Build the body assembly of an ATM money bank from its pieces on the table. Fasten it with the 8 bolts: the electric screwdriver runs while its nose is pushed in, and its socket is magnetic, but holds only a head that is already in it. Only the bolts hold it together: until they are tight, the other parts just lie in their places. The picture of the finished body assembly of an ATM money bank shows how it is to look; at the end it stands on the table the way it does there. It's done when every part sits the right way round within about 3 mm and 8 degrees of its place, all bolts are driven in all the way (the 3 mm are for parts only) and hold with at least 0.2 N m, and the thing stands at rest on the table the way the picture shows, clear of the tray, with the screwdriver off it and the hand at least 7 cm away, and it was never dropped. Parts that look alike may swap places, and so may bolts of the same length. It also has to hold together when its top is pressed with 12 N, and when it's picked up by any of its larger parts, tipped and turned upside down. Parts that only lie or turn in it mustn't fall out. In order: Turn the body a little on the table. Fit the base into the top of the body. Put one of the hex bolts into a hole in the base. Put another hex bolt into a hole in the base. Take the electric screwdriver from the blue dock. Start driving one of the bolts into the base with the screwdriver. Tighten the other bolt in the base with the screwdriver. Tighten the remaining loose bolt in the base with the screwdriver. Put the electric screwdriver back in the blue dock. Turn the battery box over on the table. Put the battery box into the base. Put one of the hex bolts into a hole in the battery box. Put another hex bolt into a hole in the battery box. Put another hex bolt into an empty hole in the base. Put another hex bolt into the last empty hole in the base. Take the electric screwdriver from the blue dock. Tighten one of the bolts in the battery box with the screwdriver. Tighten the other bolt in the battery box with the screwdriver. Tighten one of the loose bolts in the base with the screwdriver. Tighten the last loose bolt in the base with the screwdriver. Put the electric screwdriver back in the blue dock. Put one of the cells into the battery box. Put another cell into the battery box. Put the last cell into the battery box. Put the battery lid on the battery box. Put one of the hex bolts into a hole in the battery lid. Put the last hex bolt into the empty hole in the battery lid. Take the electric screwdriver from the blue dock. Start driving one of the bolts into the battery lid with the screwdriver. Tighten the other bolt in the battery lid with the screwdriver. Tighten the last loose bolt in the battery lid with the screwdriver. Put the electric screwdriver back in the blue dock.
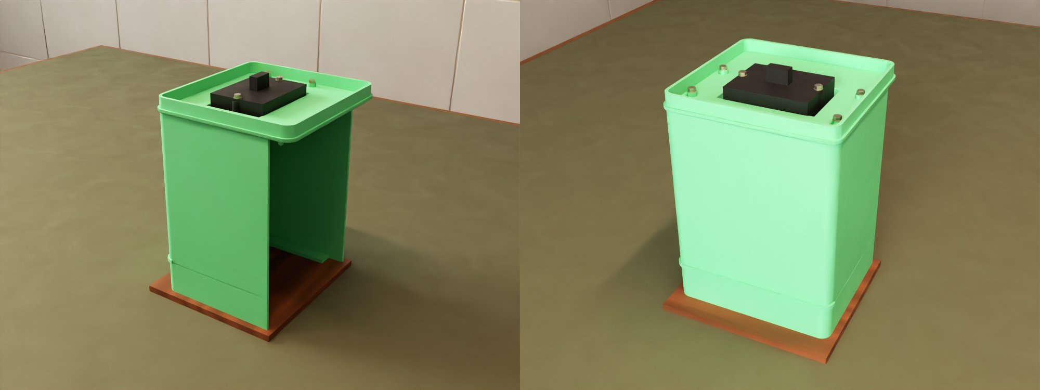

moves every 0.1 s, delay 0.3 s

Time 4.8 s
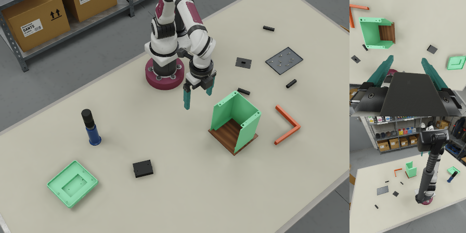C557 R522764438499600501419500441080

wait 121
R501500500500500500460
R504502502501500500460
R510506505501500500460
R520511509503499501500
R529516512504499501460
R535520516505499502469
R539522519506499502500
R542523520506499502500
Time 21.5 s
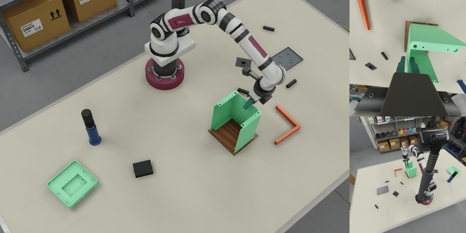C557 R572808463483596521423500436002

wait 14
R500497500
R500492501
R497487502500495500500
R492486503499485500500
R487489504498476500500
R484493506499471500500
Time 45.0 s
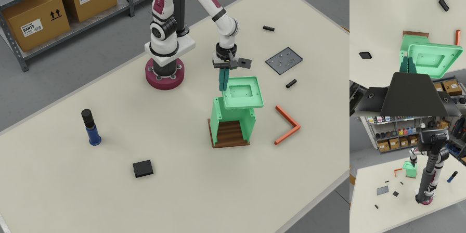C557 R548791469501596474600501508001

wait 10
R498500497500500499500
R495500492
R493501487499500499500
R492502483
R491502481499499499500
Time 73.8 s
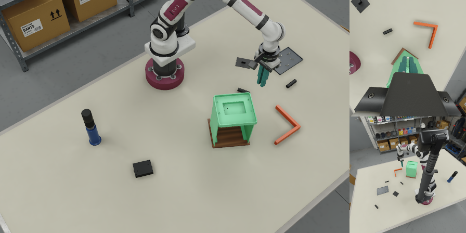C557 R582791474504600499556497417006

R487508468507524482500
R487507471504523484500
R490508479502517489500
R495510488500510494500
R498508496
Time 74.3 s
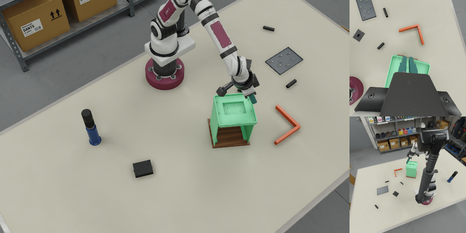C557 R573793455543589513517506402006

R499503499500501500500
hold
hold
hold
hold
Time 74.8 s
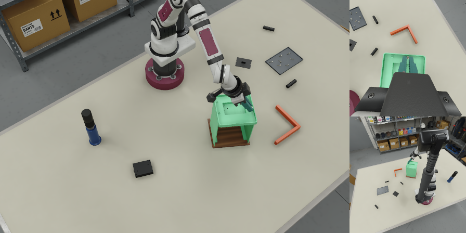C557 R571796452549587509508506400006

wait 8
R500501500
R501503501
R501505502
hold
hold
hold
hold
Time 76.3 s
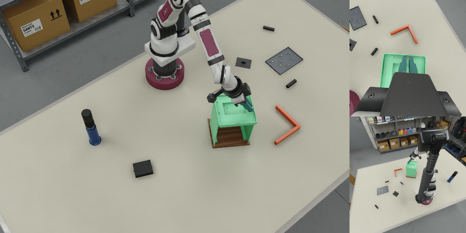C557 R572797452549587509508506400006

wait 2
R501503500
R501507500
R500506500
hold
R500501500
hold
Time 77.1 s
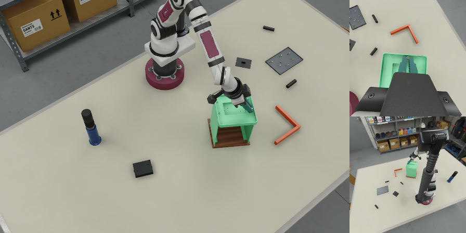C557 R572799452549587509508506400006

hold
hold
R500500500500500500514
R500500500500500500509
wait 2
R499498500
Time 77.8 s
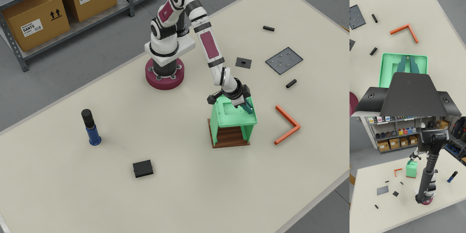C557 R572799452549587509508506400020

R497493500
R495488499
R494485499
R494486499
R497491500
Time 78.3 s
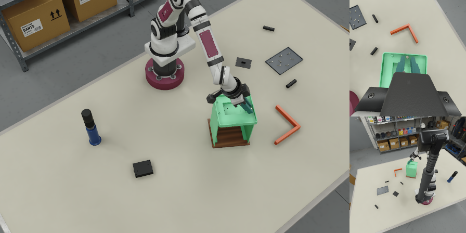C557 R571796452549587509508506400015

hold
R500500500
hold
hold
hold
hold
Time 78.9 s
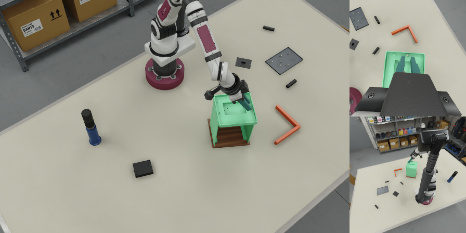C557 R569793452549587509508506400015

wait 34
R500500500500500500497
R503499505499497500500
R506497511498493501500
R510495523497486503500
R515493534495479504500
R519493542494474504500
R522494546494471505500
R524499547493470505500
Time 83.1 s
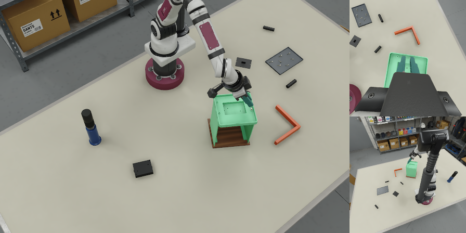C557 R573791459545589512522502403012

R525505547493470504500
R525511546494471504500
R524516545494473504500
R523522544494474503500
R522527543494476502500
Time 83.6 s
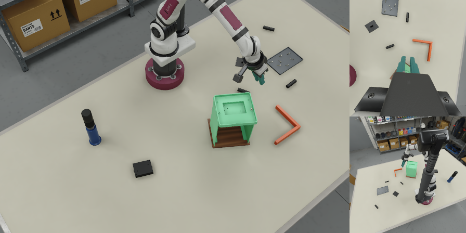C557 R585791483528594519568495427012

R523531541495476502500
R524531539495477502500
R524531538494477501500
R523529538494477500500
R522529539495476500500
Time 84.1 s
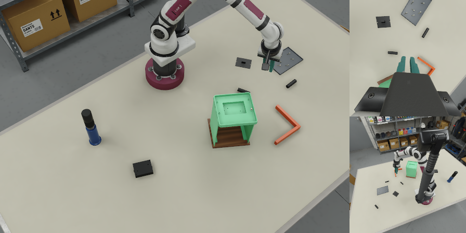C557 R597804505512598517593494465012

R521529538495476501500
R522529538495477500500
R523529539495477500500
R524530540495476500500
R525531539495476499500
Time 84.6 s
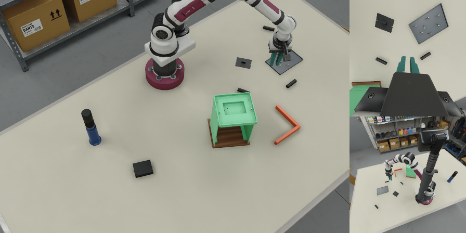C557 R608818523504599510600496503012

R524531536496478499500
R521530532496480499500
R514526521498487499500
R507520509499494498500
R502511502
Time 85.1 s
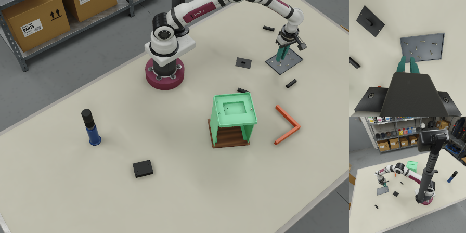C557 R621835544500600501588500547012

R500504500
hold
R501500500
hold
hold
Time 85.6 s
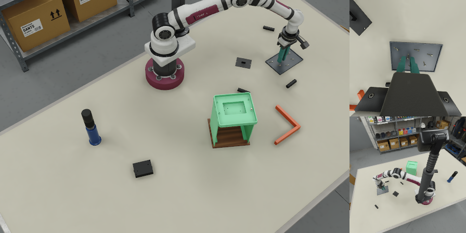C557 R624842548501600499584500555012

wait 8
R500501500
R500504500
R499508501500501501500
R499509501
R500507500500501500500
R500504500
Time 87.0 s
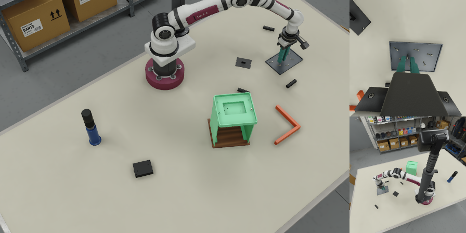C557 R624843548501600499584499555012

hold
hold
R500502500500500500488
hold
hold
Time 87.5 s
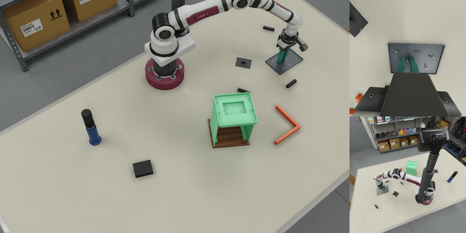C557 R624845548501600499584500554012

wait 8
R500498500500501500500
R500493500500503500500
R500491500500509500500
R500495500500517500500
R500498500500524500500
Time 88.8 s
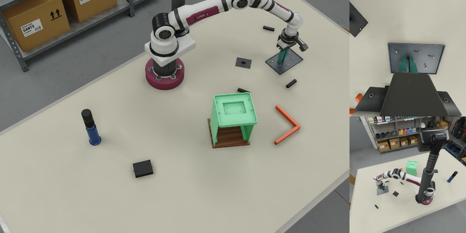C557 R624845548501600499585500553006

R500499500500528500500
R500499500500529500500
R500499500500527500500
R500502500500521500500
R500506500500514500500
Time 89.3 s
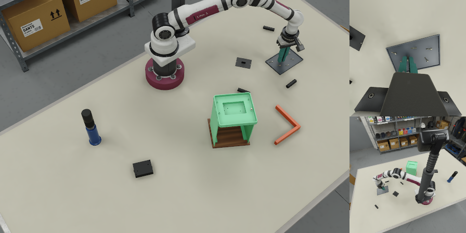C557 R624842548500600499599500517006

R501507499500508500500
R501506499500503500515
R500504500500501500506
hold
hold
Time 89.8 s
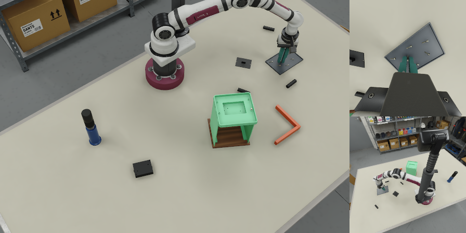C557 R624844548500600499599500488006

hold
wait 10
R500495500
R500489500501501500500
R500486500502509502500
R500486500504520503500
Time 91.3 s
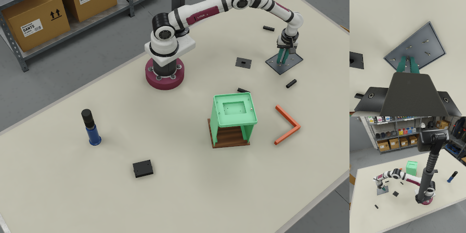C557 R624845548500600499599500488012

R499488500505528505500
R499490500506531506500
R498491500506531507500
R498491500506532507500
R499492501506532508500
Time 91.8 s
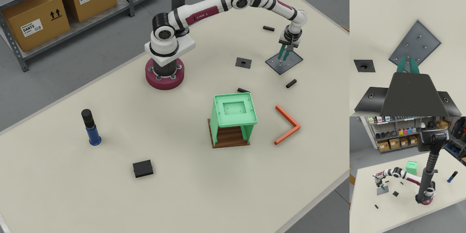C557 R624838548495600507588508454012

R499492501506531509500
R498492501506530510500
R498493500506530511500
R499495500507530512500
R499496501507530513500
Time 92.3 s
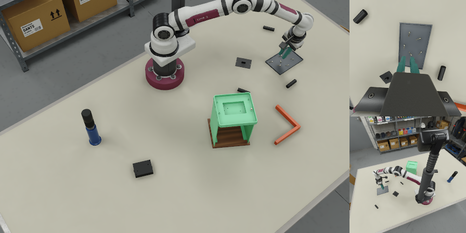C557 R623833548489597522547525415012

R499498501506530513500
R499499501506529514500
R500501501506529514500
R500502501506529514500
R500503501507529514500
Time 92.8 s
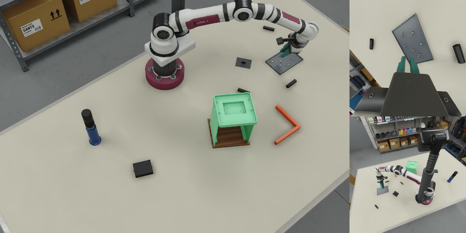C557 R622832548484590541489539409012

R501504501507529514500
R501505500506529515500
R501506500506528515500
R501507500507528515500
R501508500507528515500
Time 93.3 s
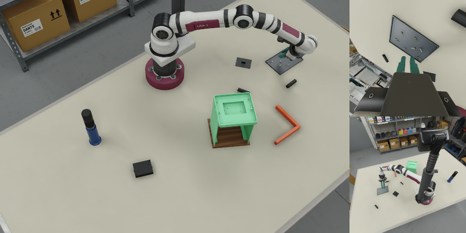C557 R622833548488580558435538434012

R501509499507528516500
R501509499507527517500
R501509499508526517500
R502508500508524516500
R502506500506519513500
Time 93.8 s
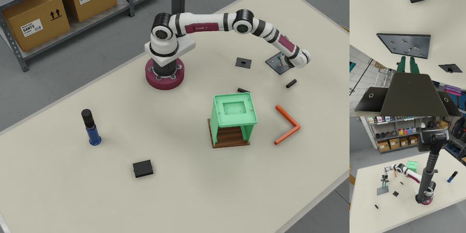C557 R623837548499571570405522476012

R501504500504512509500
R500503500502506505500
R500501500
hold
R500500500
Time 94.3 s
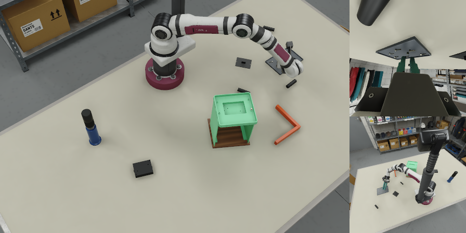C557 R623841548508564577401499510012

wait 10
R501503500500501500500
R502507499
R502508499
R501507500
hold
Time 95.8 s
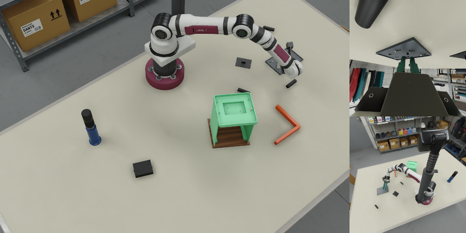C557 R623842548508564577401499512012

hold
R500501500500500500488
hold
hold
hold
hold
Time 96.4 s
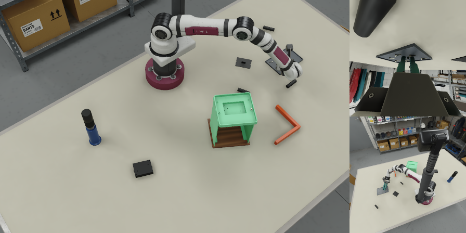C557 R624844548508564577401499512012

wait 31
R500500500
R499494500
R498486498499500501500
R489477489498500504500
R479471479496501507500
R471469470494502511500
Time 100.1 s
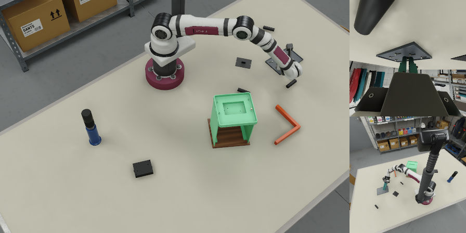C557 R623841548508564576401499512006

R466470465493502513500
R465471463492502514500
R465471463490503515500
R465471463489504516500
R465472463489506515500
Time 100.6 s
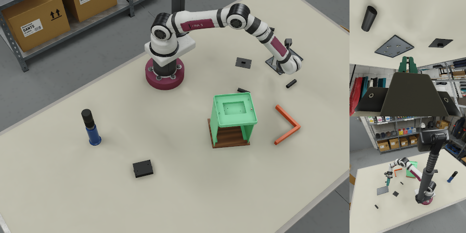C557 R609826533500572569403484518006

R465472462489507515500
R464472461488508516500
R465471461487509516500
R465471460486510516500
R466471460485512516500
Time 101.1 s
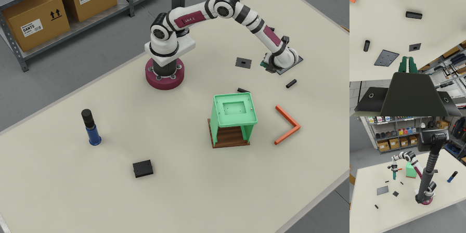C557 R591811513488583555413465535006

R466471460484513515500
R465473460483515515500
R463477459482517516500
R462482458481518517500
R462487458479519517500
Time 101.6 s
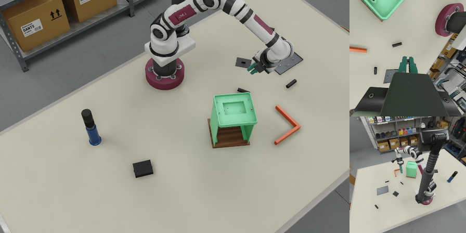C557 R573796493477590536435458563006

R463495459478519517500
R464501460477519517500
R466506463477518515500
R470509466478515512500
R480511477485510508500
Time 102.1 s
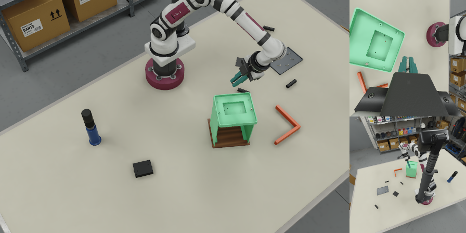C557 R554791472459590514473473592006

R489512488492505504500
R496508496
R499503498498500500500
hold
hold
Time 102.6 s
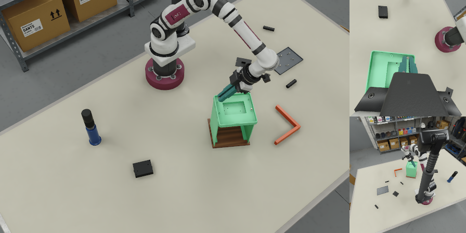C557 R544796462449586502491492599006

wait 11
R499501501
R498503501
hold
hold
hold
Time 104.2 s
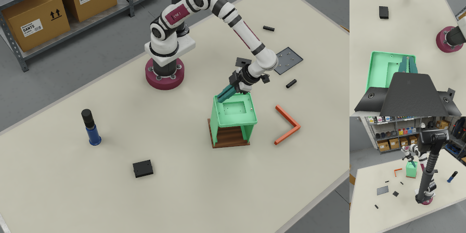C557 R544796462449586501491493599006

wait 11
R500501499
R500504499
R500507499
R500505500
hold
hold
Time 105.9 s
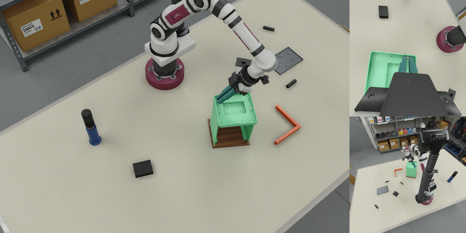C557 R544797462449586501491493599006

hold
hold
hold
R500502500
R500499501
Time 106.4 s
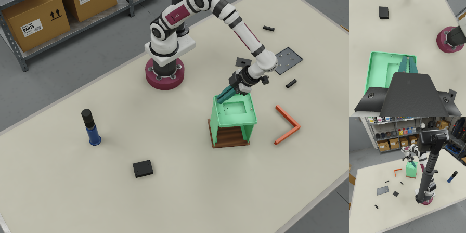C557 R544797462449586501491494599006

R500498501
hold
hold
R499500501
hold
R500500500
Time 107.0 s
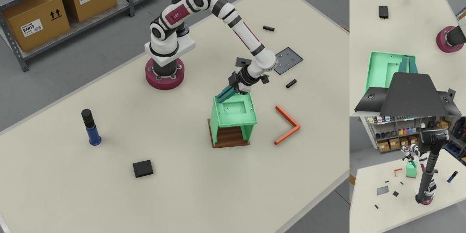C557 R544797462449586501491493599006

hold
hold
hold
R501500499
hold
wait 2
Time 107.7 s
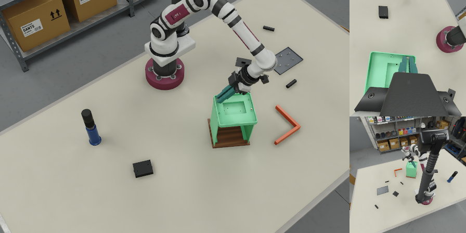C557 R544797463449586501491493599006

hold
hold
hold
hold
R499501501
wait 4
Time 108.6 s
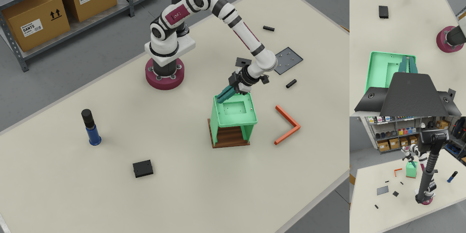C557 R544797463449586501491493599006

hold
hold
hold
R500499499
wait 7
R500502500
R500504500
R499504500
hold
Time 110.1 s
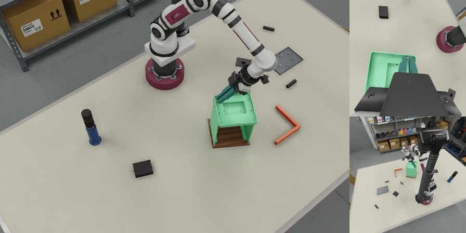C557 R544797462449586501491493599006

hold
hold
hold
hold
R501500500
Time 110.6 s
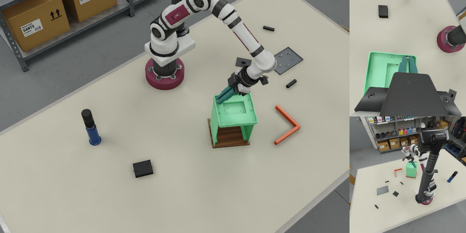C557 R543798462449586501491493599006

R501501500
R501501500
hold
hold
hold
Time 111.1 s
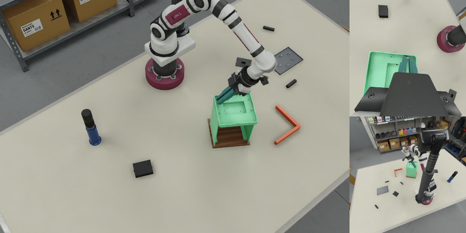C557 R544799462449586501491493599006

hold
hold
R501500500500500500514
R501500500500500500509
hold
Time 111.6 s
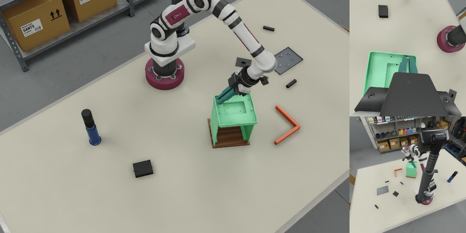C557 R544799462449586501491493599006

hold
R500499500
R502494500
R505488499
R506485499
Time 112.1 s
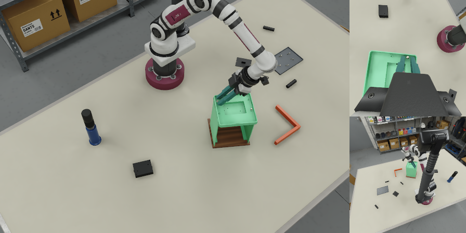C557 R544798462449586501491493599015

R506486500
R503492500
R501497500
hold
hold
